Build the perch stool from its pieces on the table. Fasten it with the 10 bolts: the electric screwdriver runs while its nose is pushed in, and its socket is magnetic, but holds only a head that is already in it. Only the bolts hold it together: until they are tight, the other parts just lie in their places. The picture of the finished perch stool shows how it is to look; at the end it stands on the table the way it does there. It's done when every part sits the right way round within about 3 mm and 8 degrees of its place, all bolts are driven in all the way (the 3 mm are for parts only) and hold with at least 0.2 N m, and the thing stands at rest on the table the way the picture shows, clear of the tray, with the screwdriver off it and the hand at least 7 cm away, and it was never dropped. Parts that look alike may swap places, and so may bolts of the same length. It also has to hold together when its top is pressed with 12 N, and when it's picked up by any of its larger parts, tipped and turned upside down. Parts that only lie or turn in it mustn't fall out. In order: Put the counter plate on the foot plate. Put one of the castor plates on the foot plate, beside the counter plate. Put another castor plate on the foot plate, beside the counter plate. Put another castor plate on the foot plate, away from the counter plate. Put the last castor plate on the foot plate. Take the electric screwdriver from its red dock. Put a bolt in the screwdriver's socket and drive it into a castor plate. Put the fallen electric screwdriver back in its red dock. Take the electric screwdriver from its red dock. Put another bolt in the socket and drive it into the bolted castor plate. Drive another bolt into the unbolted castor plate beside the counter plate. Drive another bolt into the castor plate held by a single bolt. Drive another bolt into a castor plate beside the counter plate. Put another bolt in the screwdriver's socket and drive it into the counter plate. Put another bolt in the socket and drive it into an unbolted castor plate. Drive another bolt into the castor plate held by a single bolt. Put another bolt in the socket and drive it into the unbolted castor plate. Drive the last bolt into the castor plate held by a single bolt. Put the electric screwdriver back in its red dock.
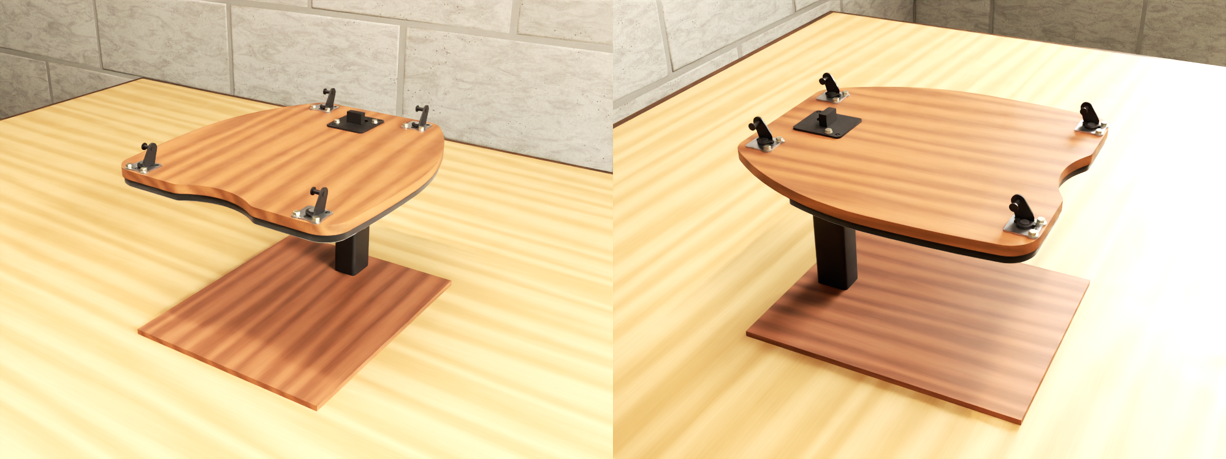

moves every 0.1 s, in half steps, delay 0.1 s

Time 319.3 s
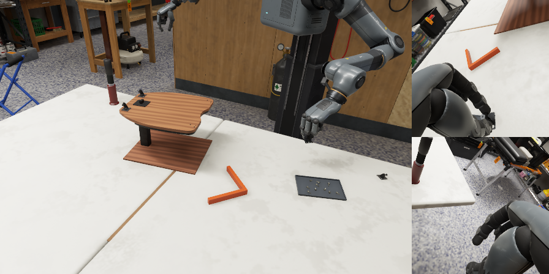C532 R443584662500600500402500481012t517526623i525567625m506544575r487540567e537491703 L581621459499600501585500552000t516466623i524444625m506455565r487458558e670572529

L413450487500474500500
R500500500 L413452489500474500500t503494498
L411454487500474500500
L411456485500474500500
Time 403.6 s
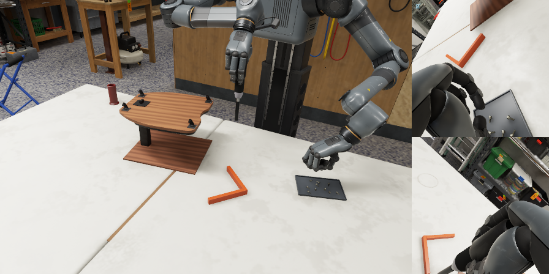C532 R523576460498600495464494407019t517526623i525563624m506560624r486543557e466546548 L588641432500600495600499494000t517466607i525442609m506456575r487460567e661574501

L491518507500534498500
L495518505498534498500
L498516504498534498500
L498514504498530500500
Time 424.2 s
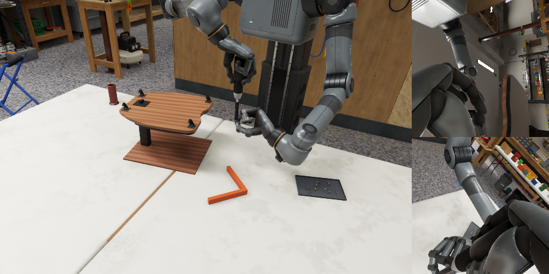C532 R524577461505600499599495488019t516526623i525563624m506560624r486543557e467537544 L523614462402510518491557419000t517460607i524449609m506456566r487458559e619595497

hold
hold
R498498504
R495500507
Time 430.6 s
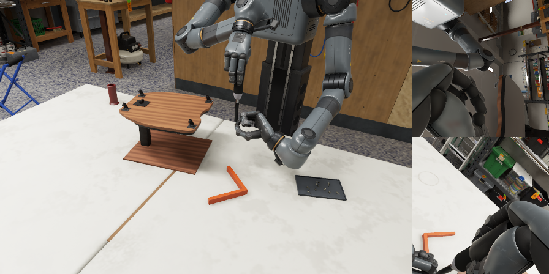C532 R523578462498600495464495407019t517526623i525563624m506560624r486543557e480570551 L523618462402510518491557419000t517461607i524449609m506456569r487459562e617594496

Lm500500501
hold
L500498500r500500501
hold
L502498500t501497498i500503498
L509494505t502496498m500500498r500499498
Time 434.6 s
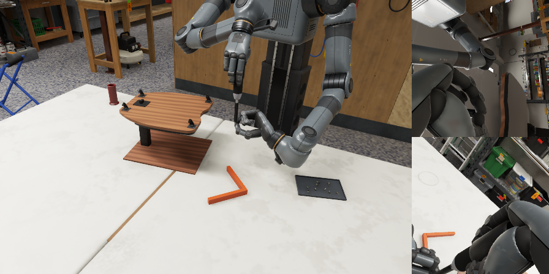C532 R522578462498600495464495407019t517526623i525563624m506560624r486543557e480570552 L523616461402510518491557419000t517461607i524449609m506456567r487459559e617594496

hold
hold
R500500502
hold
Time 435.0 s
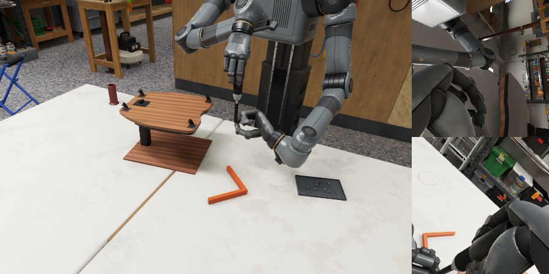C532 R522578462498600495464495407019t517526623i525563624m506560624r486543557e480570552 L523616461402510518491557419000t517461607i524449609m506456567r487459559e617594496

R500500500
hold
L500498500
R500500500
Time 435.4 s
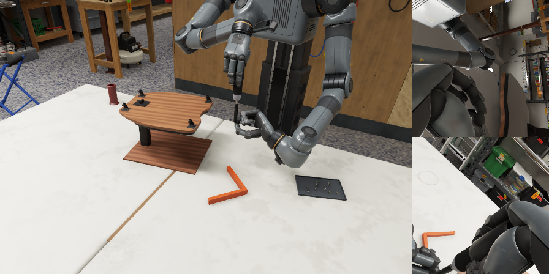C532 R522579461498600495464495407019t517526623i525563624m506560624r486543557e480570552 L523616461402510518491557419000t517461607i524449609m506456567r487459559e617594496

hold
hold
hold
hold
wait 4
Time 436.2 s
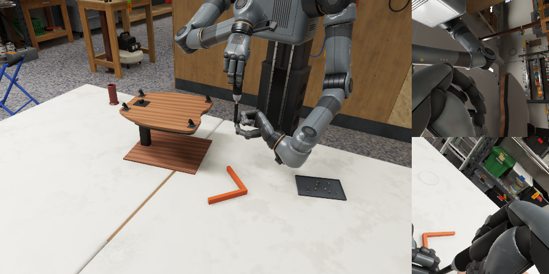C532 R522579461498600495464495407019t517526623i525563624m506560624r486543557e480570552 L523616461402510518491557419000t517461607i524449609m506456567r487459559e617594496

Rm500489495
hold
R502498498
R504498497
R502498500
R497498506
R495498509
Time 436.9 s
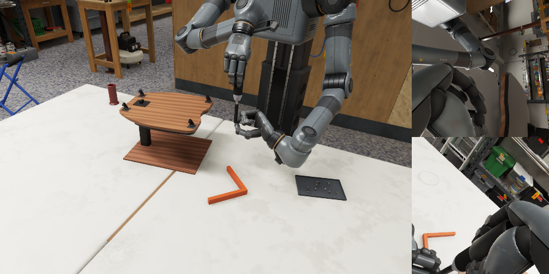C532 R523579461498600496464495407019t517526623i525563624m506560624r486543557e480570552 L523615461402510518491557419000t517461607i524449609m506456567r487459559e617594496

R495498507
R500498502
R504498497
R507500493
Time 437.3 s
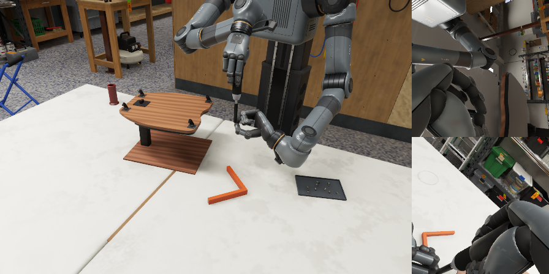C532 R522579462498600495464495407019t517526623i525563624m506560624r486543557e480571552 L523615461402510518491557419000t517461607i524449609m506456567r487459559e617594496

R507500493
R500498498
R495498505 L500498502
R493500509
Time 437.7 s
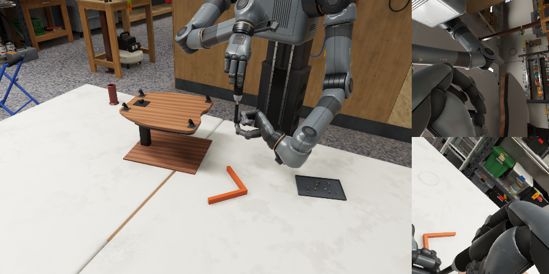C532 R523579461498600495464495407019t517526623i525563624m506560624r486543557e480570552 L523616461402510518491557419000t517461607i524449609m506456567r487459559e617594496

R493500507
R498498502
R505498495
R507500493
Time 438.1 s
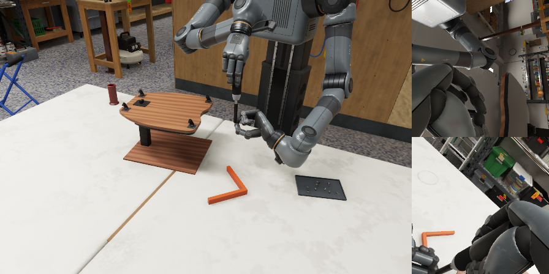C532 R522579462498600495464495407019t517526623i525563624m506560624r486543557e480571552 L523615461402510518491557419000t517461607i524449609m506456567r487459559e617594496

R505500493
R500498498
R495498505
R495500509
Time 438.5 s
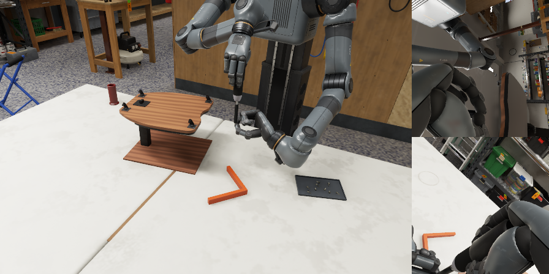C532 R522579461498600496464495407019t517526623i525563624m506560624r486543557e480570552 L523616461402510518491557419000t517461607i524449609m506456567r487459559e617594496

R497498508
R502498502
R504500499500498500500
R502500498500484500500
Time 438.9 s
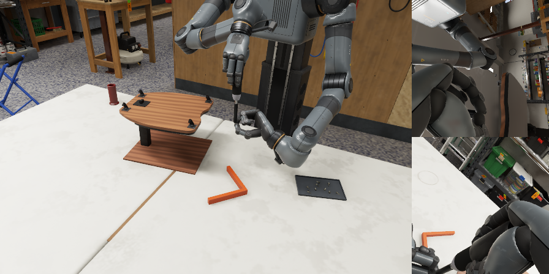C532 R522579462498600495465495407019t517526623i525563624m506560624r486543557e480571552 L523615461402510518491557419000t517461607i524449609m506456567r487459559e617594496

R500500498500470500500
R498498500500466500500
R496498501500464500500
R498500500500464500500
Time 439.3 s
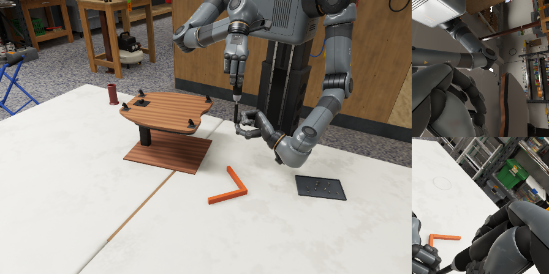C532 R522579461499600495486495401019t517526623i525563624m506560624r486543557e476570556 L523616461402510518491557419000t517461607i524449609m506456567r487459559e617594496

R500500498500464500500
R498498498500464500500
R498498500500464500500
R498500500500464500500
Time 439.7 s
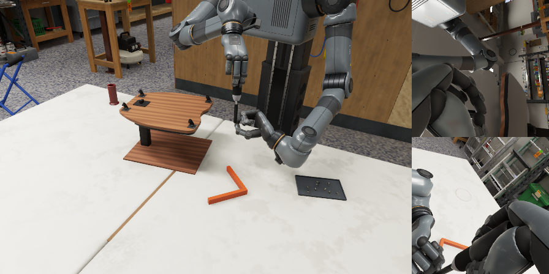C532 R522579461500600495514495401019t517526623i525563624m506560624r486543557e473568558 L523616461402510518491557419000t517461607i524449609m506456567r487459559e617594496

R500500500500464498500
R500498498500464498500
R498498498500464500500
R498498498500466500500
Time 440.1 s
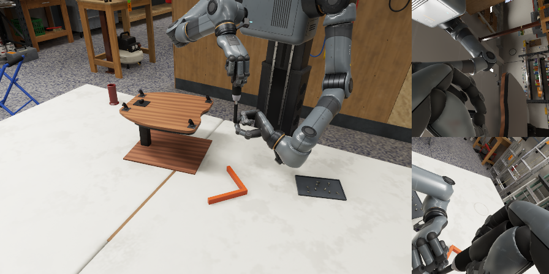C532 R522579461501600496541495409019t517526623i525563624m506560624r486543557e470565558 L523616461402510518491557419000t517461607i524449609m506456567r487459559e617594496

R500500500500466500500
R500500500500464500500
R500500498500464500500
R500500498500464500500
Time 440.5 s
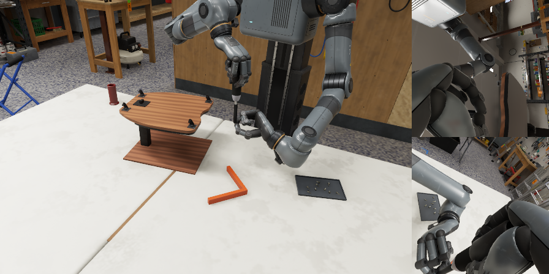C532 R522579461502600496564495424019t517526623i525563624m506560624r486543557e469562556 L523615461402510518491557419000t517461607i524449609m506456567r487459559e617594496

R500498498500464500500
R500498498500464498500
R502498498500464500500
R502500498500464500500t506536486
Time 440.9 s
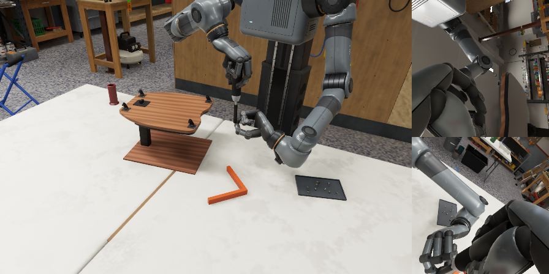C532 R522579460504600497583495444019t517526623i525563624m506560624r486543557e470559552 L523615461402510518491557419000t518461607i524449609m506456567r487459559e617594496

R500500500500464500500
R500500500500464500500 Lt500495498
R502500498500464500500
R502500498500466500500
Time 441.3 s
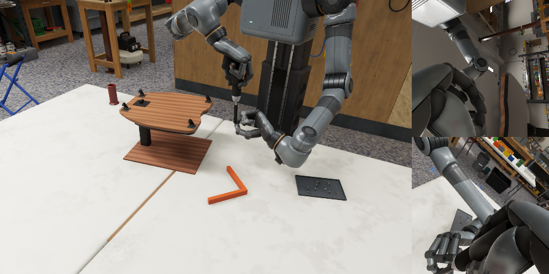C532 R523579460505600498595495470019t517526623i525563624m506560624r486543557e472555547 L523616461402510518491557419000t518461607i524449609m506456567r487459559e617594496

R502500498500468500500 Li500503499
R502500500500480500500
hold
hold
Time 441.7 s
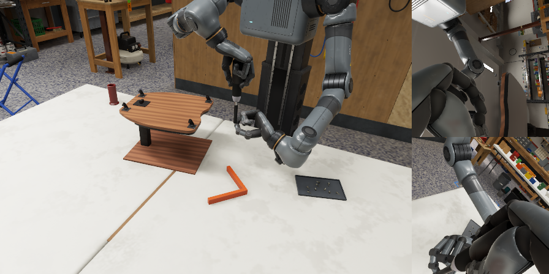C532 R523579460505600499599495488019t517526623i525563624m506560624r486543557e474553543 L523616461402510518491557419000t518461608i524450609m506456567r487459559e617594496

Lt501495497
hold
Lm500499499r500499499
L500502500t500496497i500502499
L500504500t500497498i500501499
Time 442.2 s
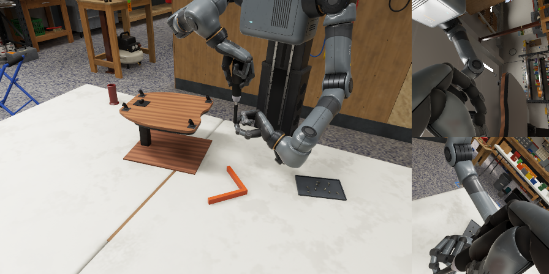C532 R523579460505600499599495488019t517526623i525563624m506560624r486543557e474553543 L523616461402510518491557419000t518461608i524450609m506456566r487458559e617594496

L500506502m500500501r500501501
L500510502m500501502r500501502
L502512502t501498499
L502512502m500501502r500500502
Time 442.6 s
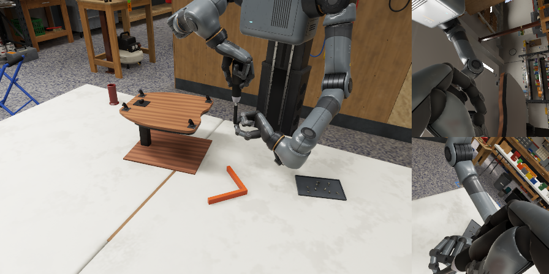C532 R523580460505600499599495488019t517526623i525563624m506560624r486543557e474553543 L523617461402510518491557419000t517460607i524450609m506456567r487459560e616594495

L500510502m500500502
L500508500r500500502
Lt500499500
Lm500500501r500501501
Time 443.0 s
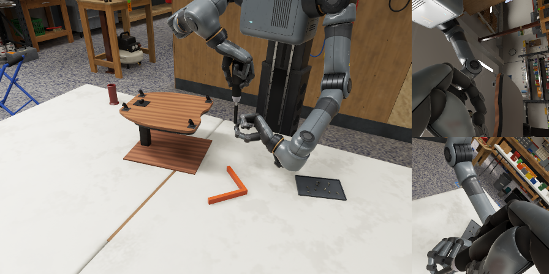C532 R523579460505600499599495488019t517526623i525563624m506560624r486543557e474553543 L523619461402510518491557419000t517460607i524450609m506456569r487459562e615594495

hold
hold
hold
L500500502
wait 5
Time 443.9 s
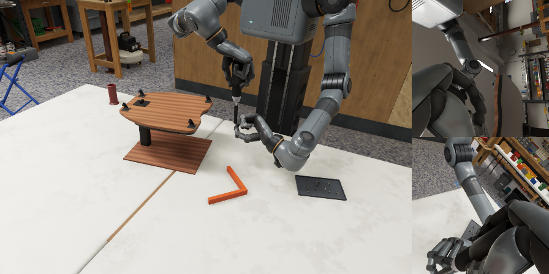C532 R523579460505600499599495488019t517526623i525563624m506560624r486543557e474553543 L523619461402510518491557419000t517460607i524450609m506456570r487459562e615594495

hold
hold
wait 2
R498488502 Lm500500501r500500501
R493472505500502500500 Lt500502500i500497500m500500502r500500502
